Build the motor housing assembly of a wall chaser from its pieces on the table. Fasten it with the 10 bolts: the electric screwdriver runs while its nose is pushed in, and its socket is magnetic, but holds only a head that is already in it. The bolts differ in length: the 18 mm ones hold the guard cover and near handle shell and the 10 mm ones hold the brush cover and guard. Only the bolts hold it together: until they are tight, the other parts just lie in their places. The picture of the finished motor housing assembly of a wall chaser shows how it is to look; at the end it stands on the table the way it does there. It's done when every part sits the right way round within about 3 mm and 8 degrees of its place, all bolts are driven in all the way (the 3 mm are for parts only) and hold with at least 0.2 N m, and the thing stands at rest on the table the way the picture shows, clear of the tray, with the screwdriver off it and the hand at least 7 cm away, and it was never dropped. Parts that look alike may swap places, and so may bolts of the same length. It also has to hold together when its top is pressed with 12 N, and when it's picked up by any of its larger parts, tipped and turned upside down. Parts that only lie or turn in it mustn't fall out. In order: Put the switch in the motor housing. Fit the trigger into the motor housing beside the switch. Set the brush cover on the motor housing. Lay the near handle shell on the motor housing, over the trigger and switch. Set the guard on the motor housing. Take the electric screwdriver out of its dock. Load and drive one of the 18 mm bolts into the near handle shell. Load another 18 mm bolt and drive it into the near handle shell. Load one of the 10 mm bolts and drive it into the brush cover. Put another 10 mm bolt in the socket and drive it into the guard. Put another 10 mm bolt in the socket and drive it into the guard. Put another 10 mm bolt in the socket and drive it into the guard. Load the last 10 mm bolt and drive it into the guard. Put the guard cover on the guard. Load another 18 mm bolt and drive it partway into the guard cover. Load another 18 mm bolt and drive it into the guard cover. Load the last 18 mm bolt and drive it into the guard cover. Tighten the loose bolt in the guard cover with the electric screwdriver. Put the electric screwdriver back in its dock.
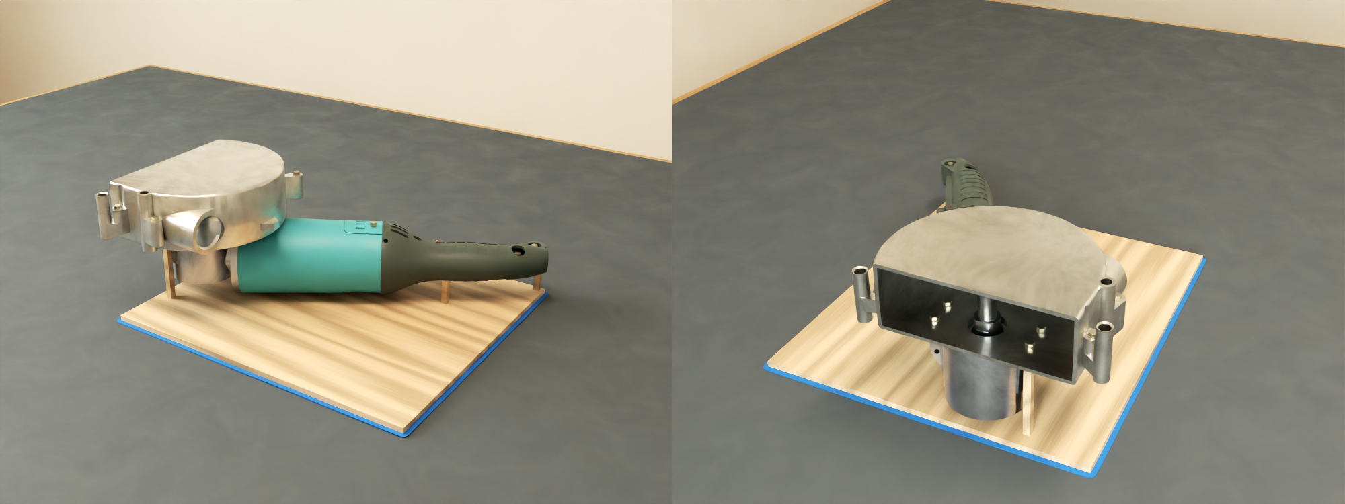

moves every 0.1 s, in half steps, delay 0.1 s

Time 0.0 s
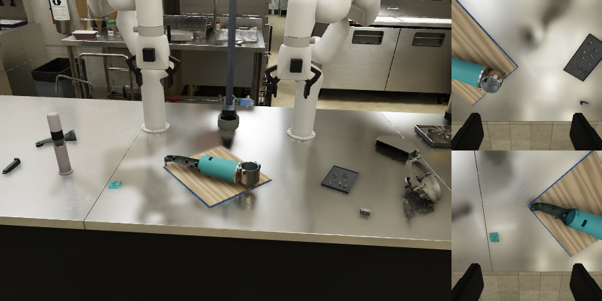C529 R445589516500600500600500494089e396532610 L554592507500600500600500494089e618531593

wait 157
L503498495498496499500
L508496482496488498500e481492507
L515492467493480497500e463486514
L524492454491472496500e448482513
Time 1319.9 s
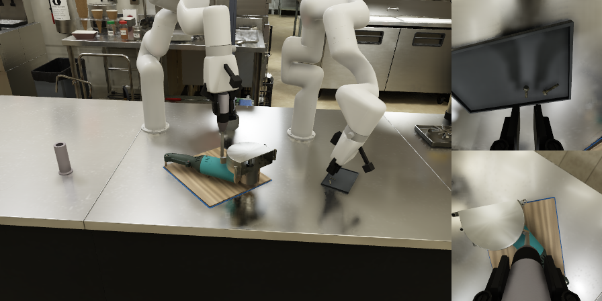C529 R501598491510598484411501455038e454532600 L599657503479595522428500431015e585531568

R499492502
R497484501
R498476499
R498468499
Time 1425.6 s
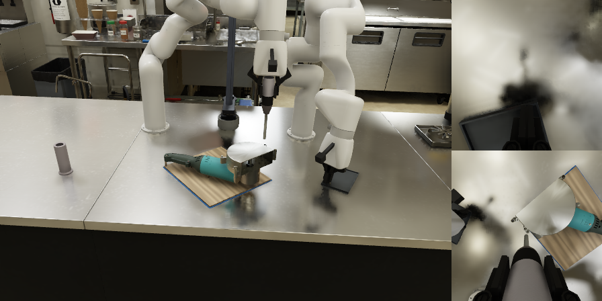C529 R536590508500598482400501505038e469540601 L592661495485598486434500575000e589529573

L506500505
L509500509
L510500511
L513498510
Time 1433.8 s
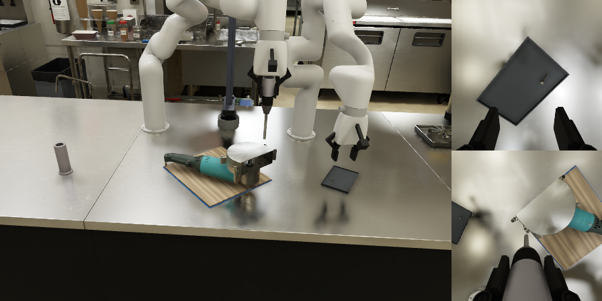C529 R536590508500598482400501505038e469540601 L605644502498600496403497475060e591526591

L492508494497432505500
L490508493497430505500
L490508493499426506500
L490506493498426508500
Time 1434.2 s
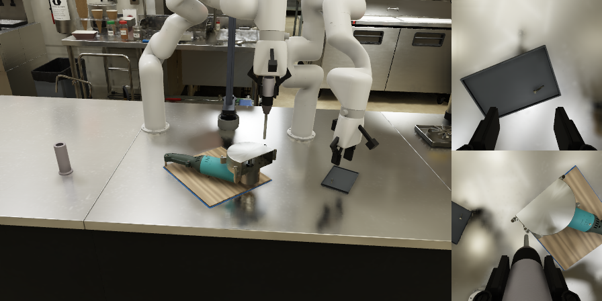C529 R536590508500598482400501505038e469540601 L603645501497600493428493431060e590526590

L493506492498426508500
L492506494498426508500
L490508493498428508500
L492508494500428509500
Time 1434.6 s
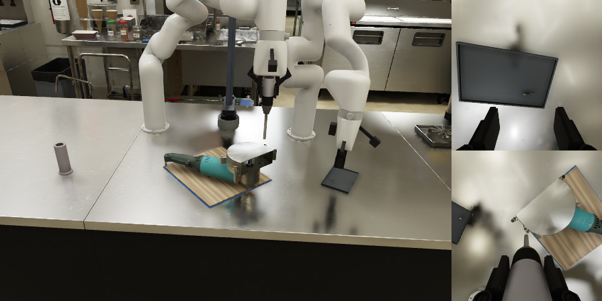C529 R536590508500598482400501505038e469540601 L601647499496599490475489404060e590526589

L492508494500428509500
L493506492500430509500
L492506494500432509500
L494504495500436509500
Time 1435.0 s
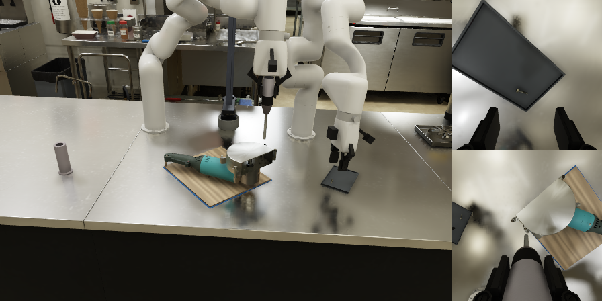C529 R536590508500598482400501505038e469540601 L599648498495599488526490404060e590526587

L495506496500438509500
L495506496500442509500
L494506495501446507500
L495504496501450507500
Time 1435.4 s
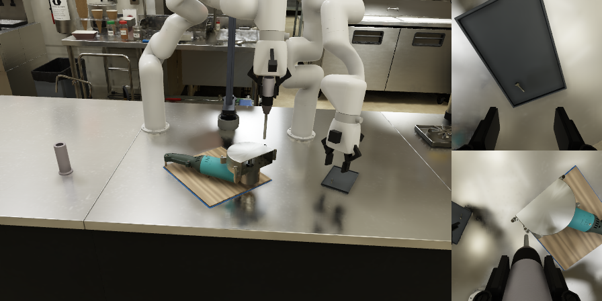C529 R536590508500598482400501505038e469540601 L598649497494599486565493425060e590526586

L496504498501456507500
L496504498499460506500
L496504498499466506500
L496502498500472504500
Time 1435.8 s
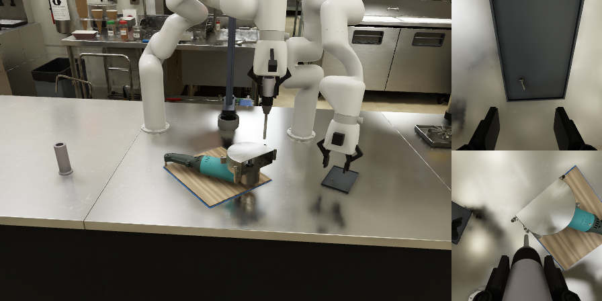C529 R536590508500598482400501505038e469540601 L597650496494599484586497449060e590526585

L499500497501478503500
L498502499501484503500
L501500498499488502500
hold
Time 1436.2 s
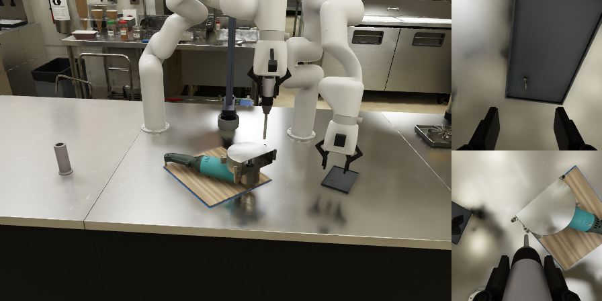C529 R536590508500598482400501505038e469540601 L597651496494599484593500463060e590526585

hold
L500500500
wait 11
L500502500
L500508500500500500460
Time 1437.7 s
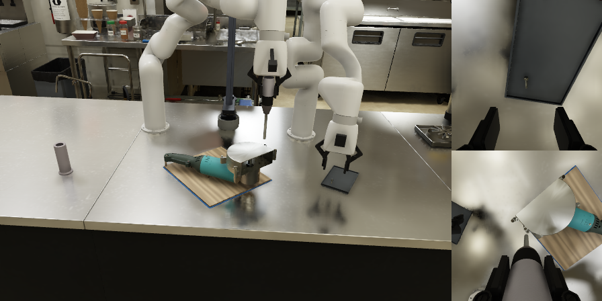C529 R536590508500598482400501505038e469540601 L597651496494598483593499464060e590526585

L500516500500500500460
L500520500502500501460
L499522502
L500520500500500500461
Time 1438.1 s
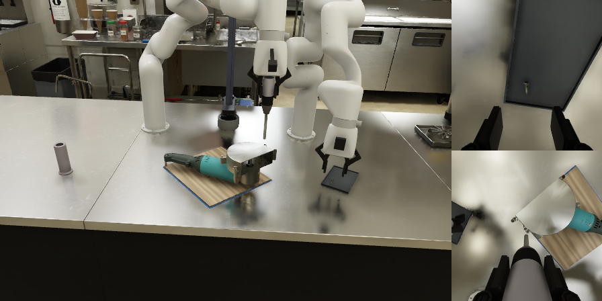C529 R536590508500598482400501505038e469540601 L597654496494599484593500464044e590527581

L499518502
hold
L498502499
hold
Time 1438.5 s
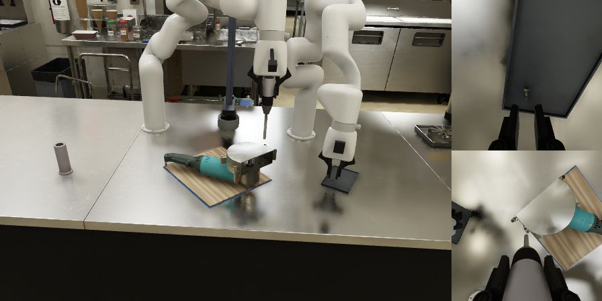C529 R536590508500598482400501505038e469540601 L597657496494599484593500464015e591527579

L500502500
hold
hold
hold
hold
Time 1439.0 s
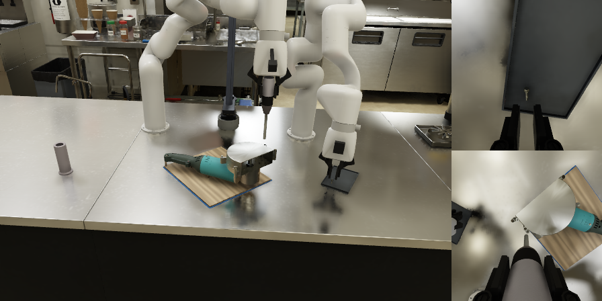C529 R536590508500598482400501505038e469540601 L597657496494599484593500464015e591527579

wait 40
L500500500497500501500
L500502500497500501496
L499504502497498501500
L500506500495498502500
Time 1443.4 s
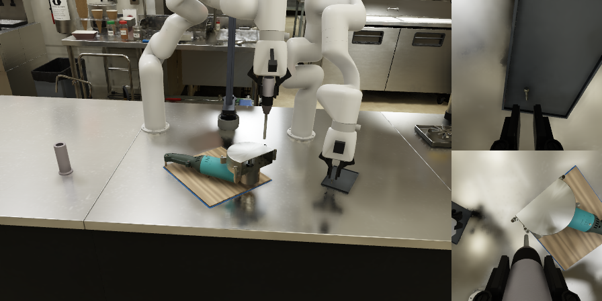C529 R536590508500598482400501505038e469540601 L597657496494598483593500464015e591527579

L499508502492500503507
L500510500493500501500
L500510500495498502500
L500510500
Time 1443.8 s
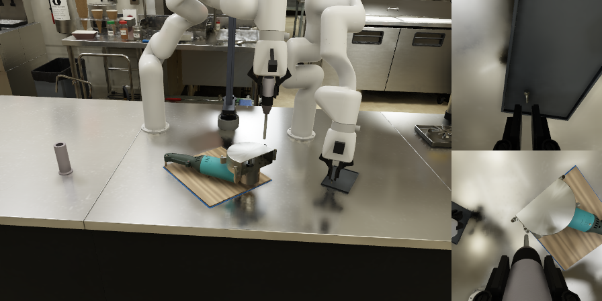C529 R536590508500598482400501505038e469540601 L597659496492597478594500465011e591528577

L501510503
L499510502
L500508500498500499500
L501506498
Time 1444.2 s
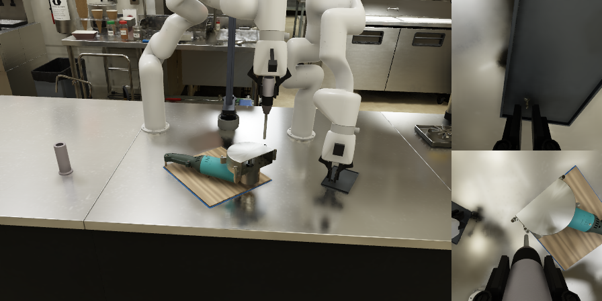C529 R536590508500598482400501505038e469540601 L597661496492597478594500466011e591528575

L500506500
L500506500
L500504500
L500504500
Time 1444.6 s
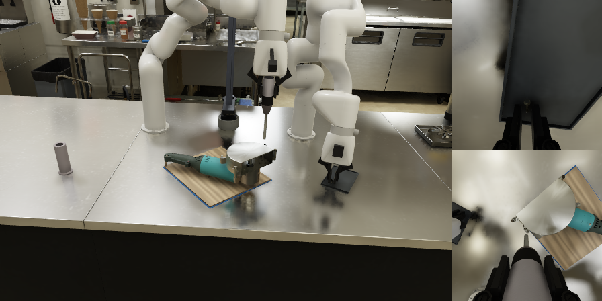C529 R536590508500598482400501505038e469540601 L597662496492597477594500466011e591528574

hold
L500500500
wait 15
L500502500
L500502500500500500489
hold
hold
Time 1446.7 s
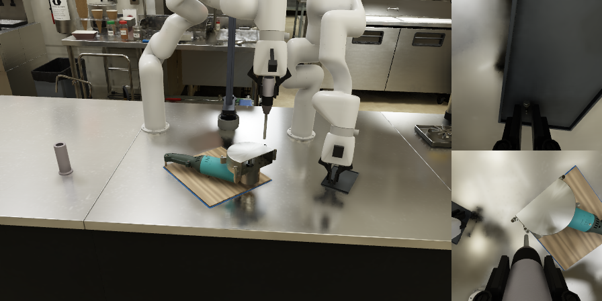C529 R536590508500598482400501505038e469540601 L597662496492597477594500465010e591528574

hold
hold
hold
hold
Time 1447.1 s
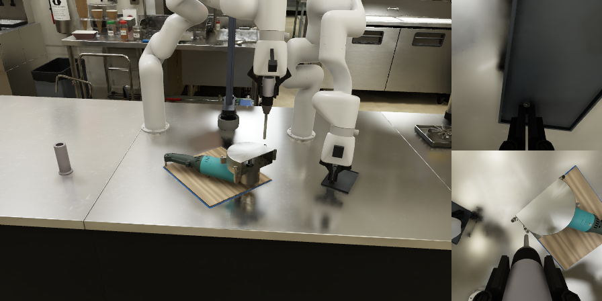C529 R536590508500598482400501505038e469540601 L597662496492597477594500465002e591528574

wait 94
R502496501 L500500500
R508494502500496500500 L500494500
R519494502500490500500 L500486500500502500500
R531496504500484500500 L498478499500506500500
R541502506500478500500 L497474501499510502500
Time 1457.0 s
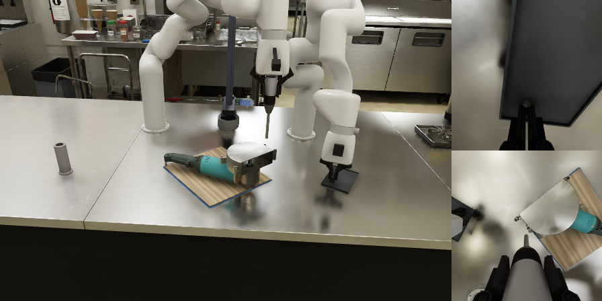C529 R540589508501598482400500499038e470541600 L597660496492597477593500464002e591528577

R555512510500470500500 L496474503496518503500
R561522511500468500500 L496478505496526503500
R566528511500466500500 L493486506497532501500
R562530509499468497500 L494490504496536503500
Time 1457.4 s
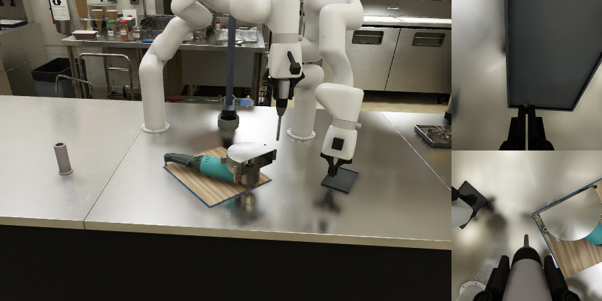C529 R552594510504598483403500476038e475546597 L596655497486596477586500448002e590527582

R556530508499470497500 L493494506496538503500
R543524507499476497500 L495492506494536504500
R531516505498484499500 L493494506492536503500
R519508502498490499500 L493496506492536503500
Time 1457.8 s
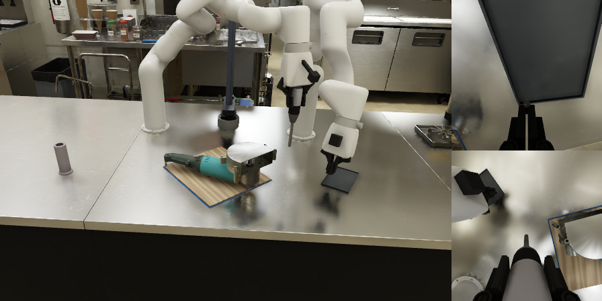C529 R562599512508598483409501460038e478549594 L594654498478595477569499427002e590526584

R508504502 L493496506492538503500
L495496506490536502500
L494496508490536502500
L492498507490536502500
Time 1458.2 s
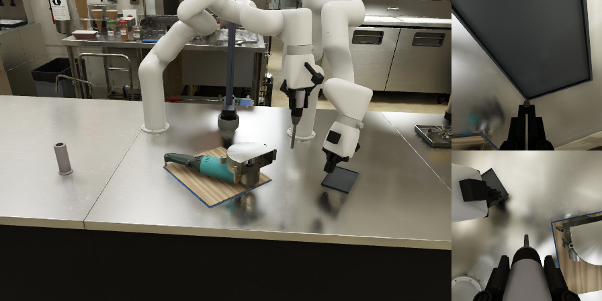C529 R563600512509598483409501458038e479550594 L593653500471593478547494412002e590526585

L493496506489536504500
L493496506488536503500
L493496506488536503500
L492498507488536503500
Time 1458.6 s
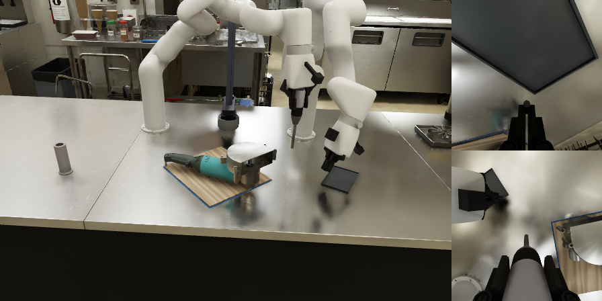C529 R563600512509598483409501458038e479550594 L591653501463591479522487403002e591526585

L492498507487534505500
L492498507485534504500
L493496506485534504500
L493496506483534503500
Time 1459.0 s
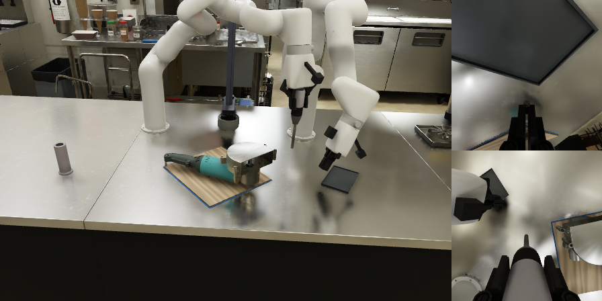C529 R563600512509598483409501458038e479550594 L590652502456587480498477403002e591526585

L495496506483534503500
L492498507483534503500
L493498506482532505500
L492498507482532505500
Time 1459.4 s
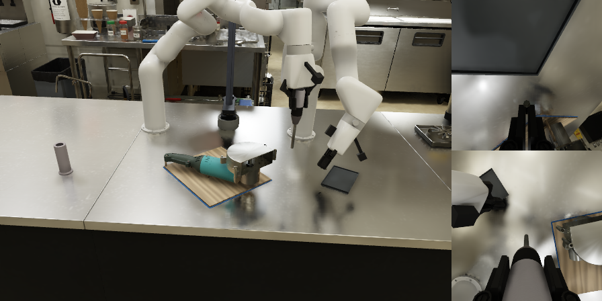C529 R563600512509598483409501458038e479550594 L588651504449584481475464410002e592526584

L495498506480532504500
L495498506480532504500
L494498508480532504500
L492496507479530503500
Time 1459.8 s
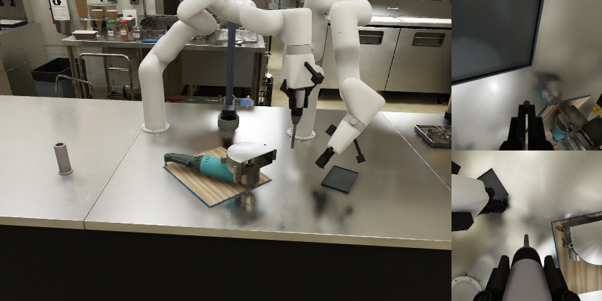C529 R563600512509598483409501458038e479550594 L587651505442579482457451424002e593527583

L492498507478532505500
L493498506478532505500
L493498506478530505500
L493498506476530504500
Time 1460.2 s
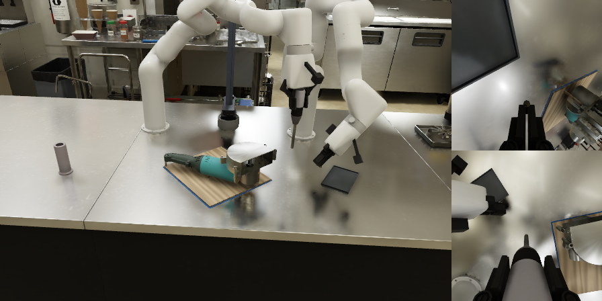C529 R563600512509598483409501458038e479550594 L585650507435574483444439445002e594527581

L495500506476528504500
L495498506475528506500
L492498507475528506500
L493498506475526506500
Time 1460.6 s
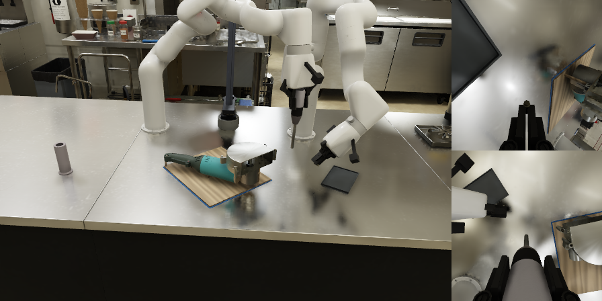C529 R563600512509598483409501458038e479550594 L584650508429569484437429469002e595527579

L492500507475526506500
L494500508475526506500
L492498507473526505500
L496496505471526504500
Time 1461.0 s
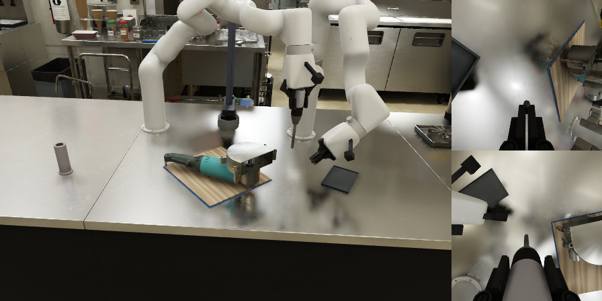C529 R563600512509598483409501458038e479550594 L583650509424563486436423495002e597528576

L495498506471526506500
L495500506472524507500
L492500507472522507500
L493498506471522506500
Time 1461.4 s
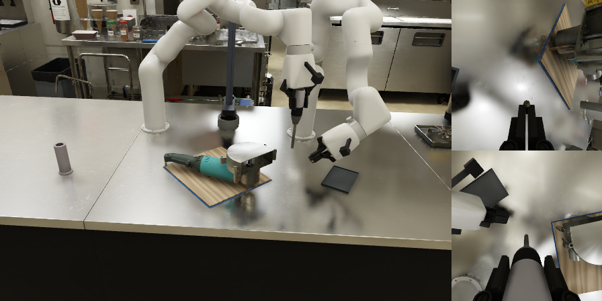C529 R563600512509598483409501458038e479550594 L581650511419557487441422523002e598529573

L493498506471522506500
L493498506470524508500
L494500508470522508500
L495500506469520505500
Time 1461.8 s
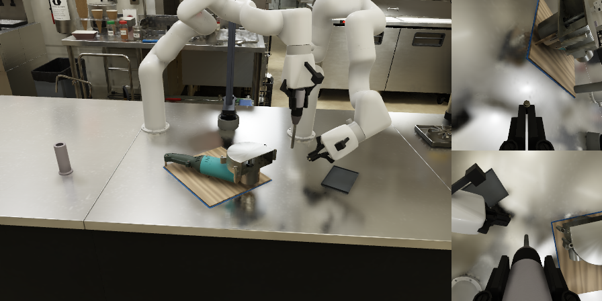C529 R563600512509598483409501458038e479550594 L580649512414550489451427548002e600530570

L492500507469520505500
L492498507468520507500
L495498506468518507500
L495498506468518507500
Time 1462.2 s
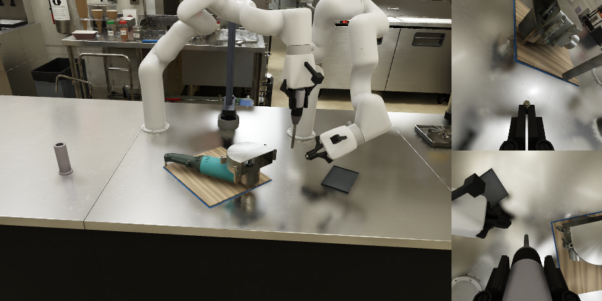C529 R563600512509598483409501458038e479550594 L578649514411544490462440570002e602532567

L493498506468518507500
L492500507470518508500
L489500506470516508500
L483500503472514507500
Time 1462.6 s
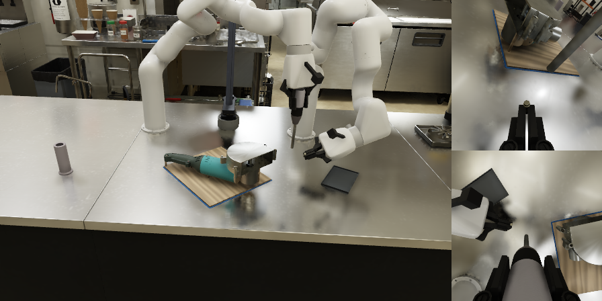C529 R563600512509598483409501458038e479550594 L577649515408537492475456586002e605534564

L471500502480510506500
L462500500488506503500
L456500499493502501500
L461498497496500500500
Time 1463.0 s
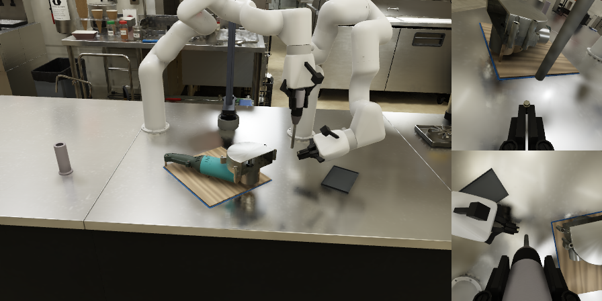C529 R563600512509598483409501458038e479550594 L570649515406534493481465592002e604534563

L470500497
L480500500
hold
hold
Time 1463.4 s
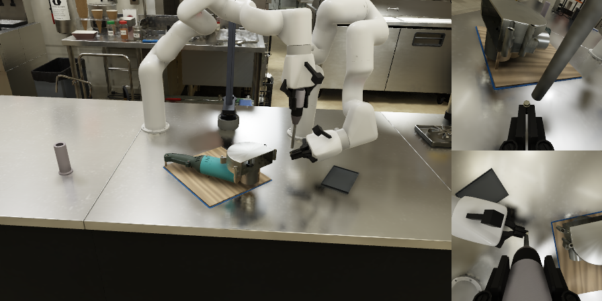C529 R563600512509598483409501458038e479550594 L565649515406534493481466592002e602533563

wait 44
L500498500
L499492502
L500488504
L500488504
